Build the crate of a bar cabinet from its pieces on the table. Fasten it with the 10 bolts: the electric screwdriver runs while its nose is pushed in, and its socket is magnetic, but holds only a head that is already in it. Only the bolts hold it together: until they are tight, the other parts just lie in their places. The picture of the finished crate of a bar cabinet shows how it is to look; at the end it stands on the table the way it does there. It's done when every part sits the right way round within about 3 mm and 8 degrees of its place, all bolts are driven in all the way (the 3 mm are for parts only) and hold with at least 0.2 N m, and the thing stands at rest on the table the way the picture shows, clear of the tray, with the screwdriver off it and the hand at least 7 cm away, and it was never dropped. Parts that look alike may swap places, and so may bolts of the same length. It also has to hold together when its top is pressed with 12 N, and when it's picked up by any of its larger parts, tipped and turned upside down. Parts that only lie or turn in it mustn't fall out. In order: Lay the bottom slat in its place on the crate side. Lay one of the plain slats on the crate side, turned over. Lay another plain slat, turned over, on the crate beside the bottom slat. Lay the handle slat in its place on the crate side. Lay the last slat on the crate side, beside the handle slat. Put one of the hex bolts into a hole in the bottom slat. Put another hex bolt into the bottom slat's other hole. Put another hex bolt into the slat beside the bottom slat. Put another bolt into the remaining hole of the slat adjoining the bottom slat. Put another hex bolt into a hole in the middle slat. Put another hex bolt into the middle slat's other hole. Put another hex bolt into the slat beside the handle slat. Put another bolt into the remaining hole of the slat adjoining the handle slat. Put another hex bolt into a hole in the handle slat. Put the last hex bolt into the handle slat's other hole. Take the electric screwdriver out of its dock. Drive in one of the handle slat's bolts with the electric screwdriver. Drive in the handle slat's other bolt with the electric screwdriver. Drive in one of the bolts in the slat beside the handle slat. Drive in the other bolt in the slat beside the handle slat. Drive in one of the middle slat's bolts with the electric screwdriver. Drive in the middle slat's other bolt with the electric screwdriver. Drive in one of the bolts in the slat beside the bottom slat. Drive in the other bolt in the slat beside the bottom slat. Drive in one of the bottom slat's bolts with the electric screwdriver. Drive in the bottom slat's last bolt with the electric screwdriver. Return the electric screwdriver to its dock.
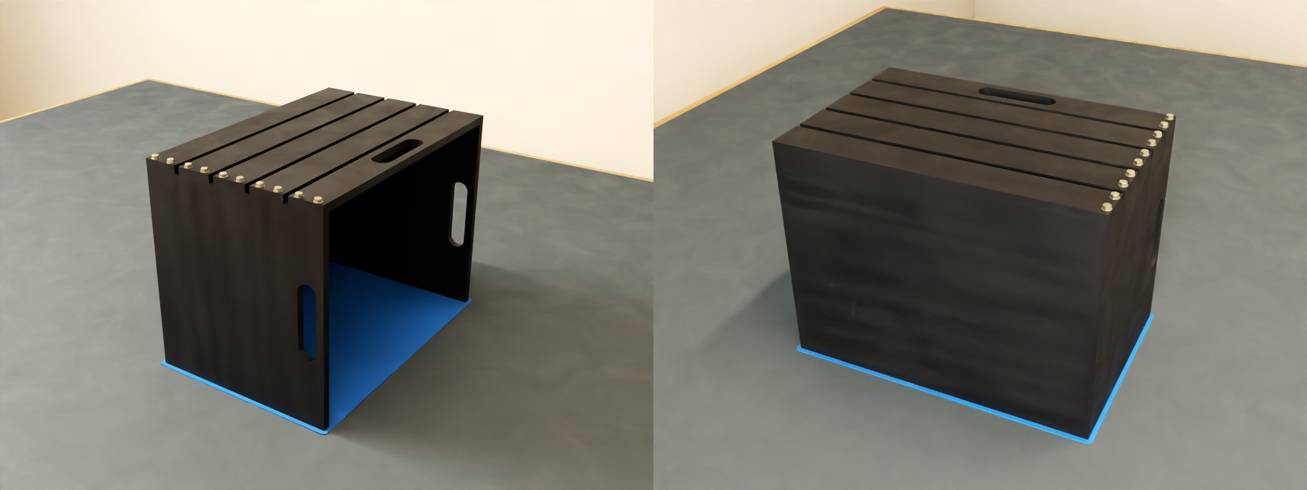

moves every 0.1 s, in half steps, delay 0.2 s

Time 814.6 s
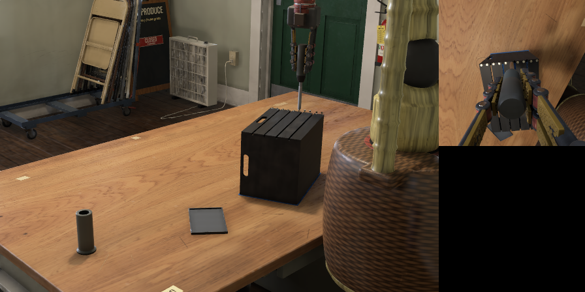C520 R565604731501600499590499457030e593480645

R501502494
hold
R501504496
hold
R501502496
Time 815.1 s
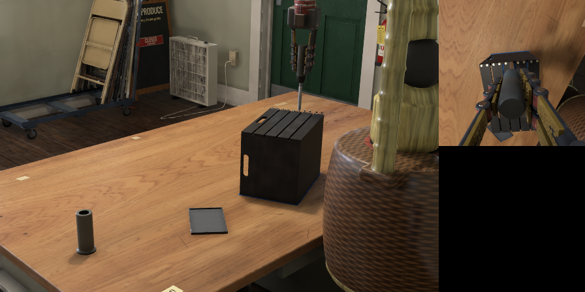C520 R565605730500600499590500457030e593480645

hold
hold
hold
hold
hold
hold
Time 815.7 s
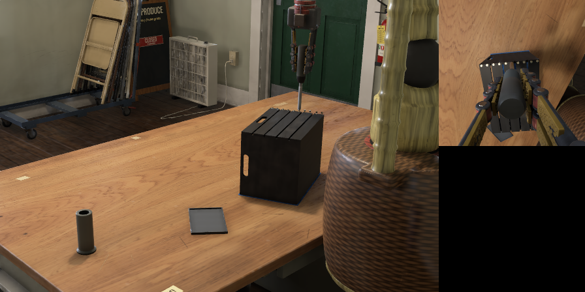C520 R565605731500600499590499457030e593480645

hold
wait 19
R501504494
R501506494
hold
R501506496
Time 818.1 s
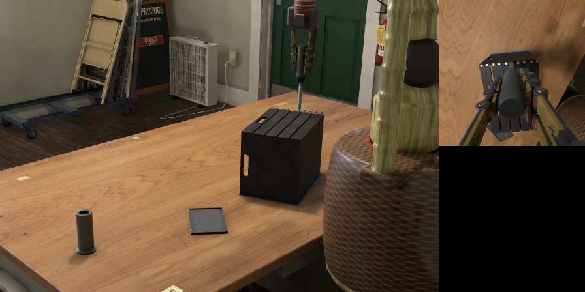C520 R565605730500600499590499457030e593480645

hold
R501504496
R501506494
hold
hold
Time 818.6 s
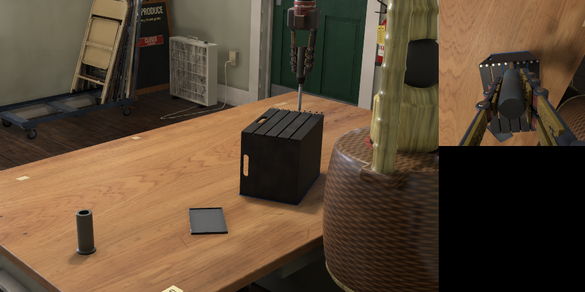C520 R565605730500600499590499457030e593481646

R501506494
hold
hold
R501506496
hold
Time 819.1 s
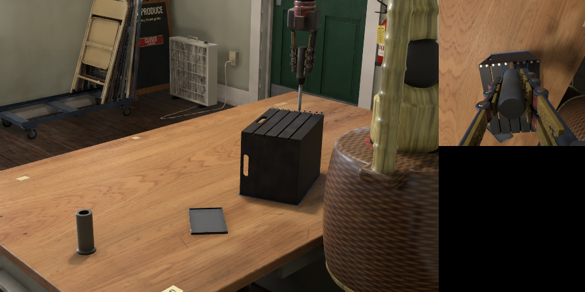C520 R565606730500600500590499457030e593481646

R501506494
R501506494
hold
R501506494
hold
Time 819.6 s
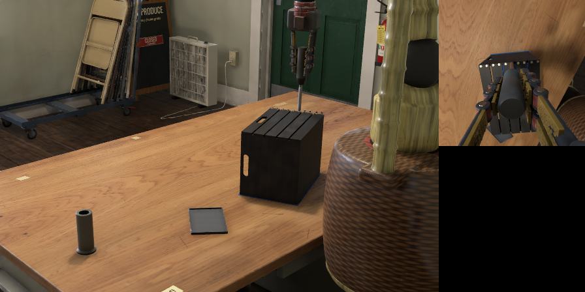C520 R565606730500600500590499457030e593481646

R501508494
hold
hold
hold
hold
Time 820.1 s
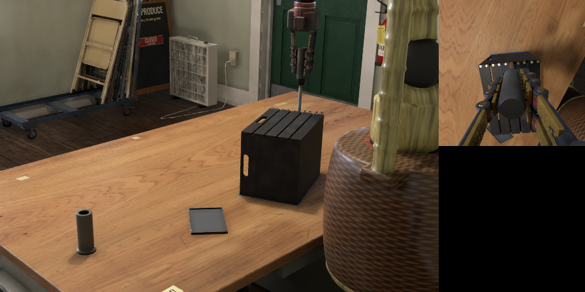C520 R565607730501600500590499457030e593481646

hold
R501508496
hold
hold
hold
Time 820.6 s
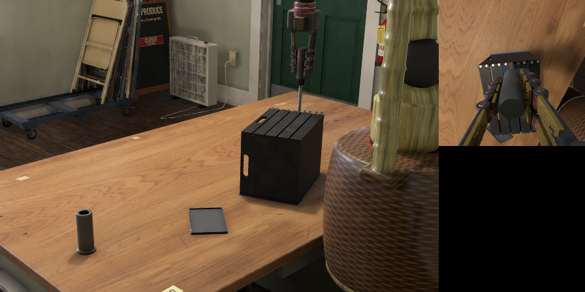C520 R565607730501600500590499457030e592481646

hold
hold
R503506495
hold
R501506494
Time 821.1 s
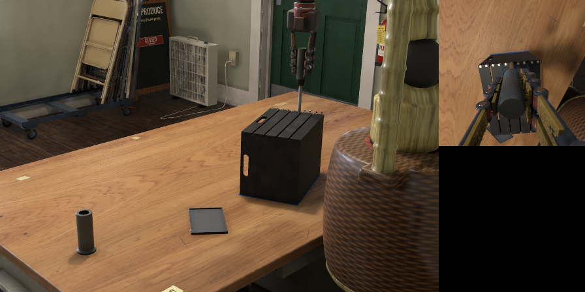C520 R565607730501600499590499457030e592481646

hold
hold
hold
R501508494
hold
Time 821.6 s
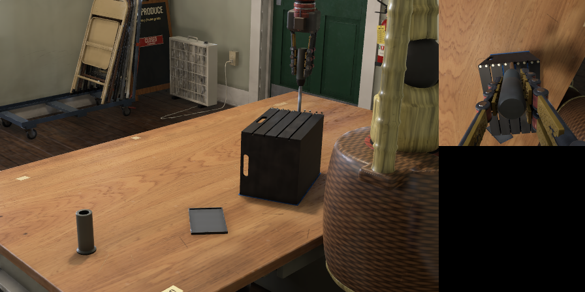C520 R565607730501600500590499457030e592481646

hold
hold
hold
hold
hold
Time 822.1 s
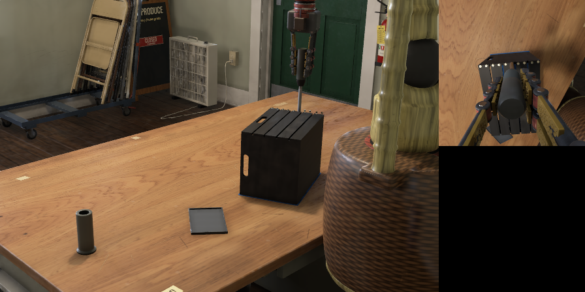C520 R565607730501600500591499458030e592481646

hold
hold
hold
hold
hold
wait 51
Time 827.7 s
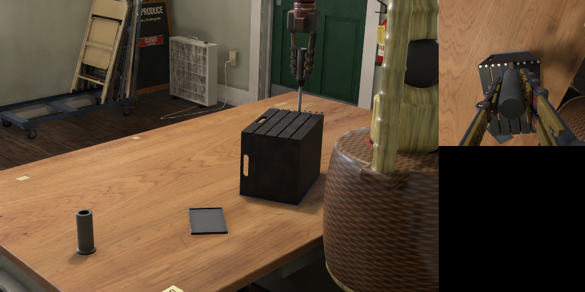C520 R565607730501600500590499457030e592481646

hold
hold
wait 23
R501498496
R500490498
R501486496
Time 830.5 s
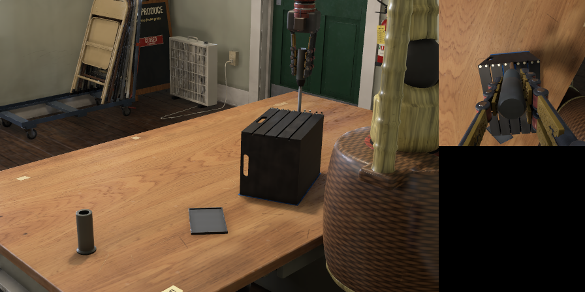C520 R565607730501600500590499457030e592481646

R501486496
R501478496
R501474496
R510480492
R519486488
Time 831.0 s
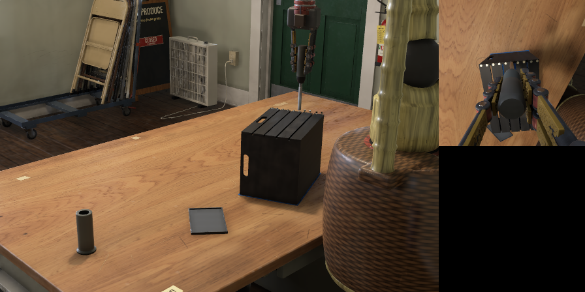C520 R565604730501600499590499457030e593480645

R523492489
R520494492
R512500494
R503500497
R499500496
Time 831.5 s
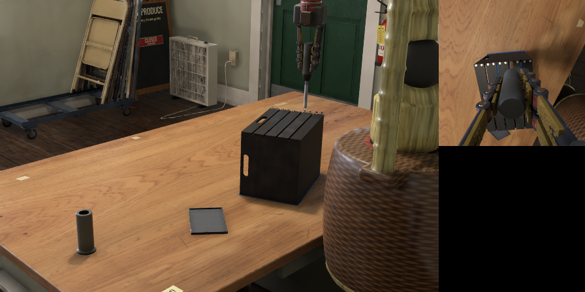C520 R570603729500600499590499457030e595479643

hold
hold
hold
hold
hold
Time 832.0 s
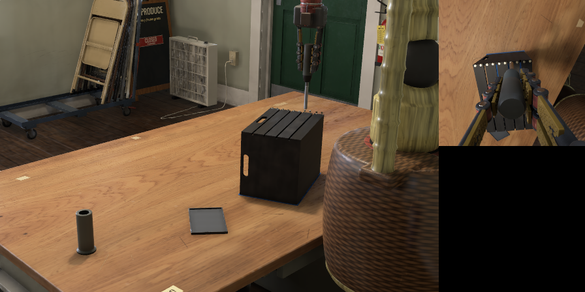C520 R570603729501600499590499457030e595479643

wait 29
R498496498
R498498498
R498500498
R501502496
R501502496
R501500496
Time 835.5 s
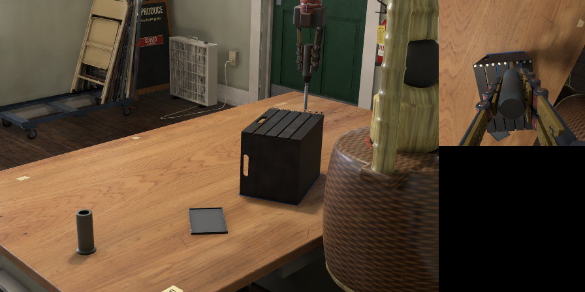C520 R569604729501600499590499457030e595479643

R501502496
R503504497
hold
hold
hold
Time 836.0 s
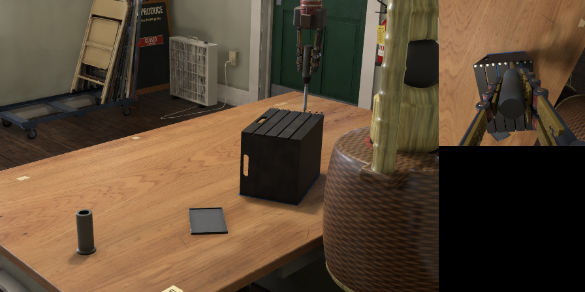C520 R569605729500600499590500457030e595479644

hold
hold
hold
hold
hold
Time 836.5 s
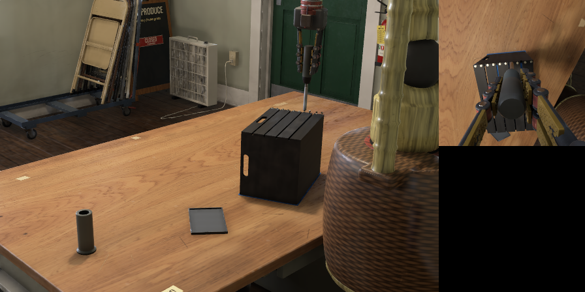C520 R569605729500600499590500457030e595479644

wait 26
R501504496
hold
R503506497
R503506495
hold
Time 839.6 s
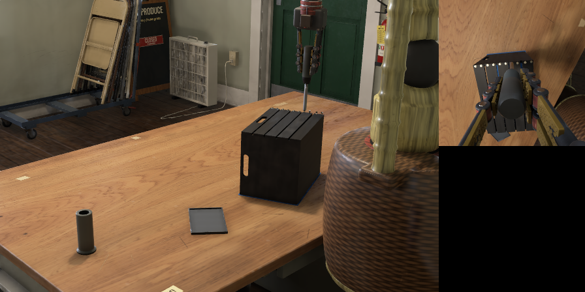C520 R569605729500600499590500457030e595480644

R501506494
hold
hold
R501506494
hold
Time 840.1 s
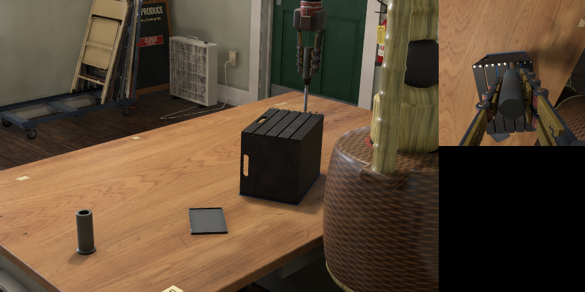C520 R569606729500600499590499457030e595480644

R501506494
hold
R501508496
hold
hold
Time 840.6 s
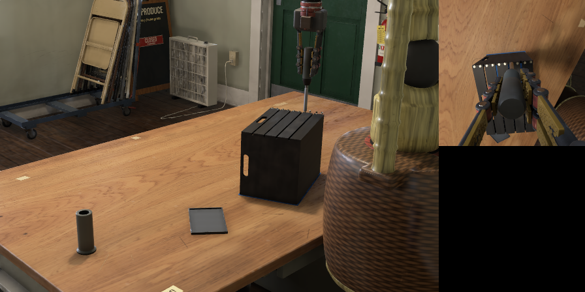C520 R569606729500600500590499457030e595480644

hold
R501506494
R501508494
hold
hold
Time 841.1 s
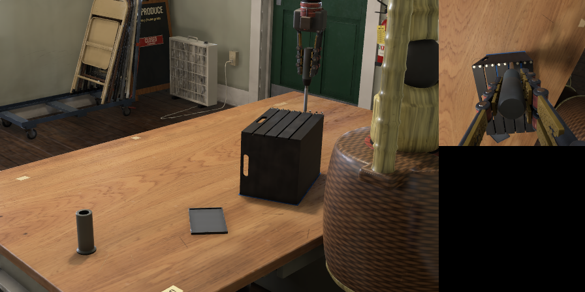C520 R569606729500600499590499457030e595480644

hold
hold
hold
R503508495
hold
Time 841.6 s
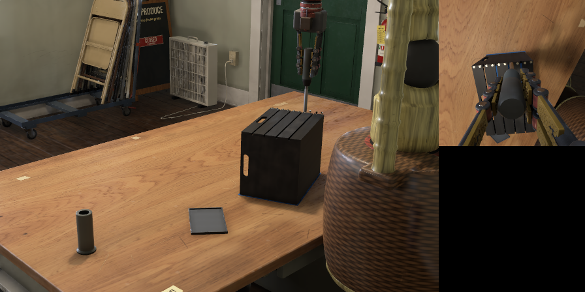C520 R569607729500600499590499457030e595480644

hold
R501506496
hold
R501508496
hold
